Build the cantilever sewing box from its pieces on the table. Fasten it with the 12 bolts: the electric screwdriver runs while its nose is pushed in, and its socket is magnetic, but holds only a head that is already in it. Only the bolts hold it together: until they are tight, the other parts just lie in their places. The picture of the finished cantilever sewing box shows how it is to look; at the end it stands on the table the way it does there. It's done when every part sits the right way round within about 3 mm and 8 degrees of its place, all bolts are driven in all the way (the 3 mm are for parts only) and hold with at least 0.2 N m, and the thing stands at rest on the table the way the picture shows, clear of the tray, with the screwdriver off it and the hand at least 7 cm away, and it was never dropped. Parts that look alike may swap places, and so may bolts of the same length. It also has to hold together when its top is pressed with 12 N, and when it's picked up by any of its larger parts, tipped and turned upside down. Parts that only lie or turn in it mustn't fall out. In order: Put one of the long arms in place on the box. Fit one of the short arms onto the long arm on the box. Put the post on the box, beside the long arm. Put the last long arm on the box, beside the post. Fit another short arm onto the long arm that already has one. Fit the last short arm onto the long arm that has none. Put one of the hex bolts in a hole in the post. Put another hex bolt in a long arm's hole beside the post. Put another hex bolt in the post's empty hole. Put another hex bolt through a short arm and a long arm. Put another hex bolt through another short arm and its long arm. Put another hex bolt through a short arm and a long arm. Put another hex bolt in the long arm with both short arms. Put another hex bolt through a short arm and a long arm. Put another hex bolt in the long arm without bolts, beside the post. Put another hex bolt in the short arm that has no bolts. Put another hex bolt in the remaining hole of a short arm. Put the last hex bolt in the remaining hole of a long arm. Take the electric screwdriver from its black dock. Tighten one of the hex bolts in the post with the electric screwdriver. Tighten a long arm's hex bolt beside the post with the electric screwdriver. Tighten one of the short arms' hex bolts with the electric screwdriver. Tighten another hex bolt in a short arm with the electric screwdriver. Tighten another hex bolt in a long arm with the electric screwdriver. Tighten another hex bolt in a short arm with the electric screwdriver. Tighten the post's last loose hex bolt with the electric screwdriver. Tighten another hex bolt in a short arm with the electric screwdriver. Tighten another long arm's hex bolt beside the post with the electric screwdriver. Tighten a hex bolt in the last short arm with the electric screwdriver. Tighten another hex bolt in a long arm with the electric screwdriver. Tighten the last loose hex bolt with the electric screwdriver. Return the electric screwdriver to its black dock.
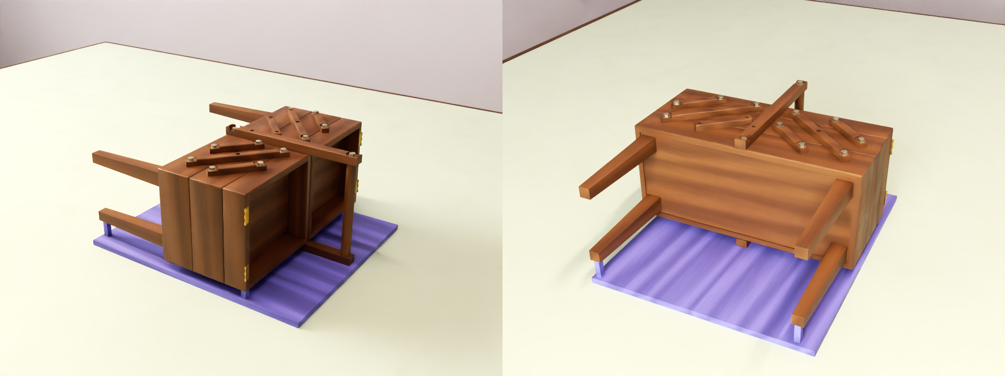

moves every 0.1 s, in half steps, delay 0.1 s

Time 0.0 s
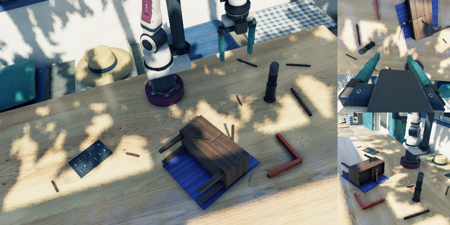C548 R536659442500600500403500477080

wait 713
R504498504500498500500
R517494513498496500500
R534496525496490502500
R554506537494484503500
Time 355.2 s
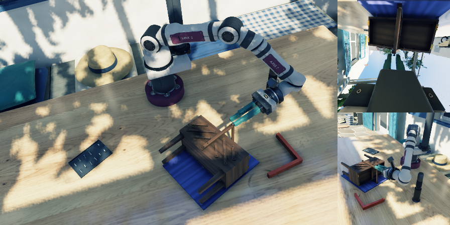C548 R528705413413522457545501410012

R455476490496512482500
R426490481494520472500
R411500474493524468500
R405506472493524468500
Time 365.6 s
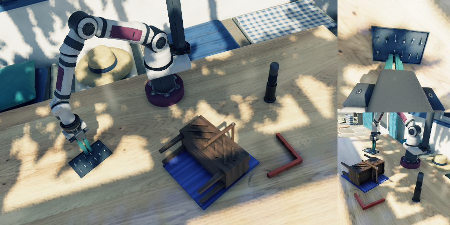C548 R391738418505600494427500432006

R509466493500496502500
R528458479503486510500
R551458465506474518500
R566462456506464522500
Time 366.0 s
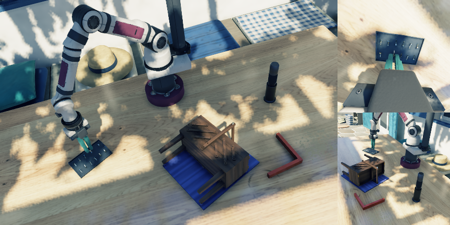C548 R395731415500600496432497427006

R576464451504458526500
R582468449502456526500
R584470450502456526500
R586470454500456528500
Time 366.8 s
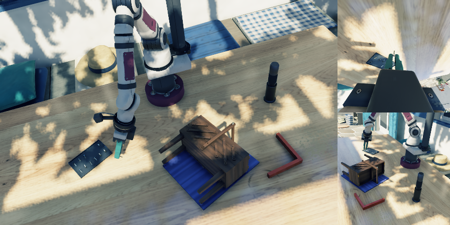C548 R430717397462591486493482402006

R596476471495456529500
R600476473493454529500
R602478477491454529500
R601480481488454527500
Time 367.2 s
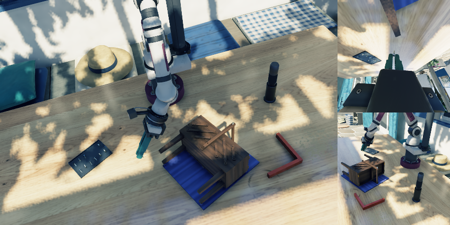C548 R451712391450580467530480407006

R599480487488454527500
R598480491486456527500
R600480495484454527500
R599480501484454527500
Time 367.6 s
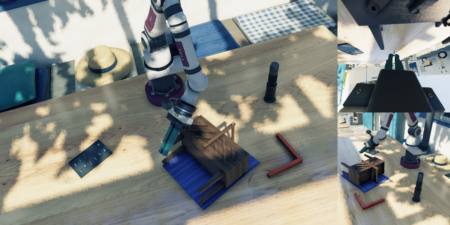C548 R472707388449565443562481424006

R599478507482454526500
R599478511482454526500
R600480515480454526500
R598482519478454524500
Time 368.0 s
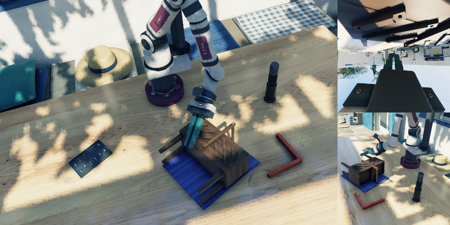C548 R493702390462547420587488451006

R596484524478454522500
R591492526480456520500
R581502527480460518500
R556512523485470511500
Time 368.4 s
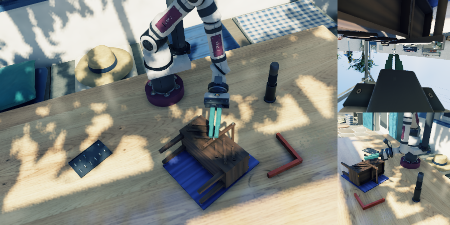C548 R513699395484528405598497483006

R531518515493484507500
R512520505496494502500
R504518502
hold
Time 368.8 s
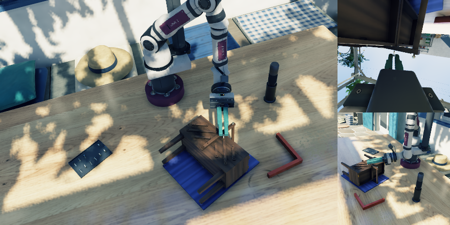C548 R519703398494522403600500494006

hold
hold
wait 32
R500502500
R500504502
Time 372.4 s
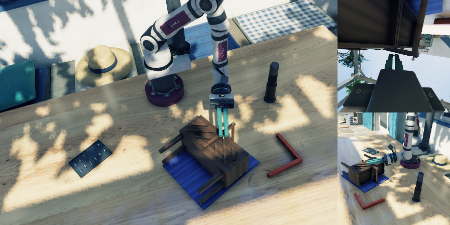C548 R519703398494522403600501494006

R502506502
R502508502
R500506500
hold
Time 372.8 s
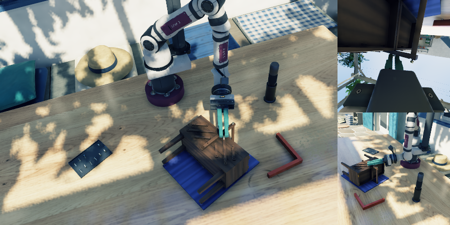C548 R519705398494522403600501494006

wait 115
R500502500
R502504500
R502506500
R500506500500498500515
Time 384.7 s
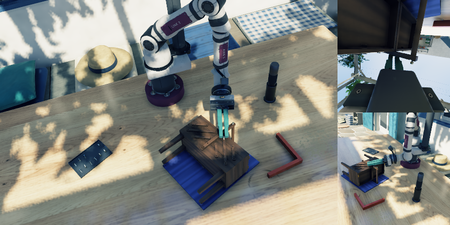C548 R519705398494522403600501494006

R500502500500498500506
hold
hold
hold
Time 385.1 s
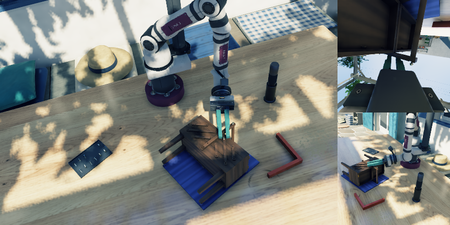C548 R519706398494522403600501494012

R496482500500502500500
R490464501502506498500
R459462492505520486500
R424472483508536473500
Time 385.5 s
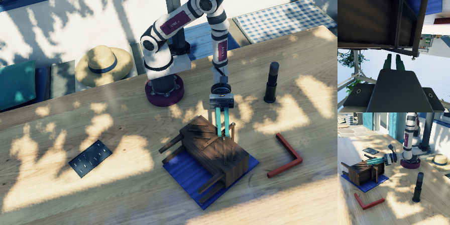C548 R518702398493523403600500493012

R404486480509548463500
R396498481511552461500
R394510483510554459500
R394516487510554459500
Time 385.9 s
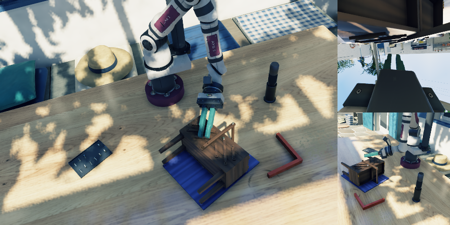C548 R500699394471534411590478462012

R393520493513554461500
R391524498513554461500
R392524502512554459500
R392524506512554459500
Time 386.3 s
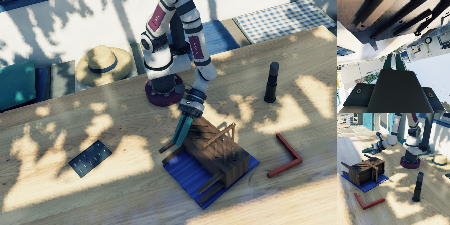C548 R477703393452553429560460430012

R392526510513552461500
R393528514513552461500
R395532519513552461500
R399532521513552461500
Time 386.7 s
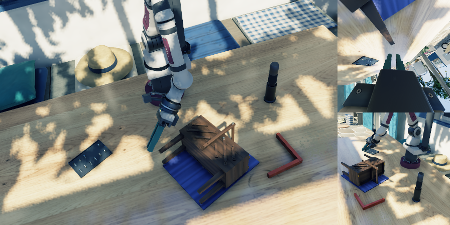C548 R455709395449573455516456411012

R402532525513552463500
R404534529513550463500
R407534532511548463500
R409536534511548465500
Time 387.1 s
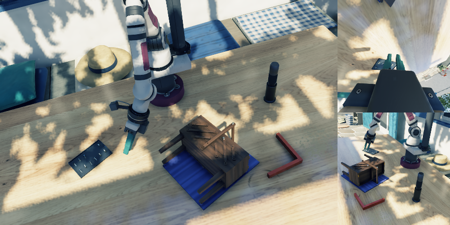C548 R434716400461590480470467410012

R409540536513548467500
R409546538513546467500
R417552536511540471500
R429556532510534475500
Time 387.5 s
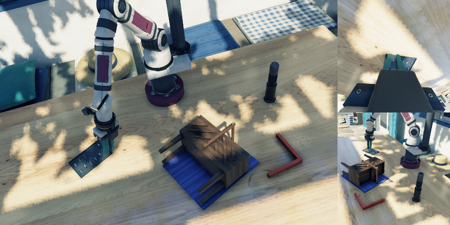C548 R416725407483599498435488425012

R452554520507522485500
R477546508
R492532503
R498520502500500500500
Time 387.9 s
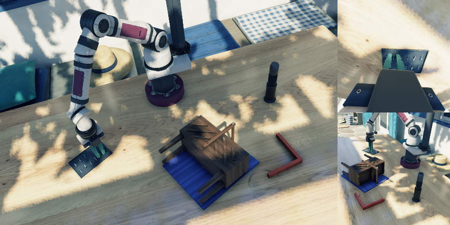C548 R405735411496600505423500436012

R500512500
R500504500
hold
hold
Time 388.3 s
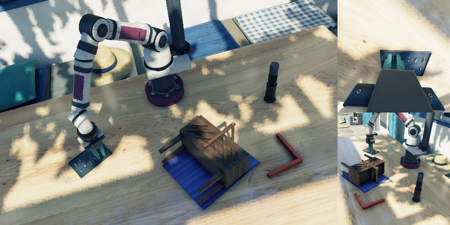C548 R405738412496600505423500436012

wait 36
R500500500500500500488
hold
hold
hold
hold
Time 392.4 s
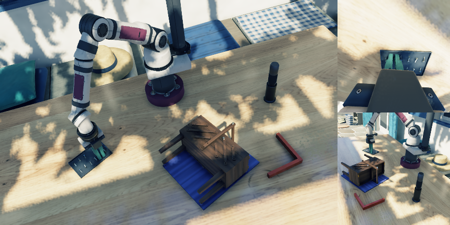C548 R405738412496600505423500436006

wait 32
R500488500500502502500
R502470500
R517456492507506505500
R538446481513512515500
R558444471514520525500
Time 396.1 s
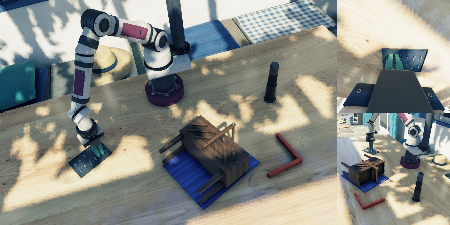C548 R408731410492599508421499439006

R573448467515528531500
R582456469511534535500
R583460466506538540500
R584464468498540544500
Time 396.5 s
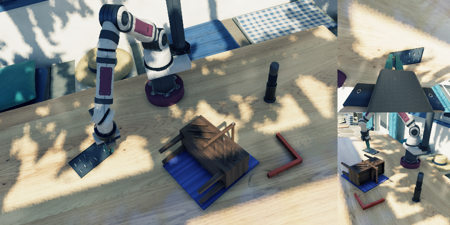C548 R421721405474595519413485454006

R582468471490542547500
R584470472482542550500
R590470474474542550500
R590472478466540551500
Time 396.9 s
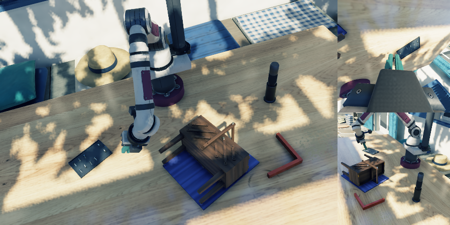C548 R441713397446580525416448487006

R589476480460538552500
R589478482452534550500
R589478486446530549500
R589478490442528545500
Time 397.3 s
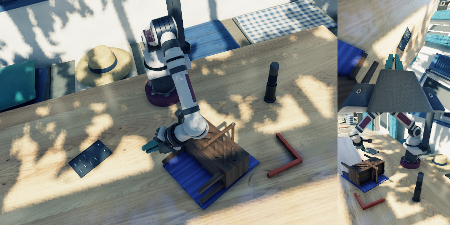C548 R460708393424563519443423528006

R588478492437524542500
R588480494431520538500
R586480496429516534500
R584482499426512529500
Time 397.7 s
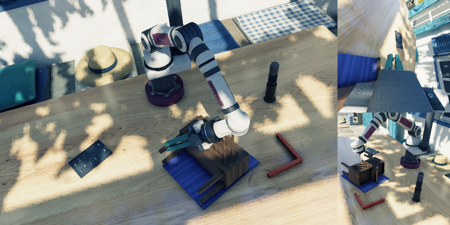C548 R476703391412546509471431566006

R580486499422508525500
R576492499424506521500
R570498500429504516500
R552506501447500513500
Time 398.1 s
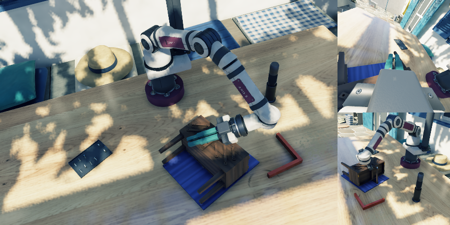C548 R495700390404528493487479597006

R532518501468498507500
R516522501484498503500
R506518499
R500512500
